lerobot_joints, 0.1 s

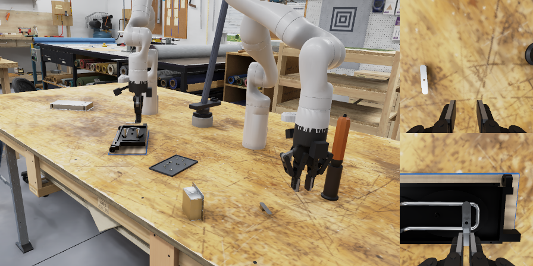R joints 48 30 5 113 -4 37 -83, 344 -47 851, 0 0 -100, -67 -74 0, 7. L joints -15 48 53 94 -43 60 -154, 410 691 853, 0 0 -100, -82 57 0, 28. Camera 1137 976 1203, -72 -62 -31, -67 74 5
{"right_j1.pos": 48.4, "right_j2.pos": 30.0, "right_j3.pos": 5.0, "right_j4.pos": 112.9, "right_j5.pos": -4.1, "right_j6.pos": 37.2, "right_j7.pos": -82.8, "right_grip.pos": 8, "left_j1.pos": -15.5, "left_j2.pos": 48.4, "left_j3.pos": 52.6, "left_j4.pos": 93.6, "left_j5.pos": -43.1, "left_j6.pos": 60.2, "left_j7.pos": -154.2, "left_grip.pos": 33}

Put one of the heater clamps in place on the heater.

{"right_j1.pos": 48.4, "right_j2.pos": 30.3, "right_j3.pos": 5.0, "right_j4.pos": 113.1, "right_j5.pos": -4.2, "right_j6.pos": 36.7, "right_j7.pos": -82.7, "right_grip.pos": 1, "left_j1.pos": -15.5, "left_j2.pos": 48.4, "left_j3.pos": 52.6, "left_j4.pos": 93.6, "left_j5.pos": -43.1, "left_j6.pos": 60.2, "left_j7.pos": -154.2, "left_grip.pos": 33}
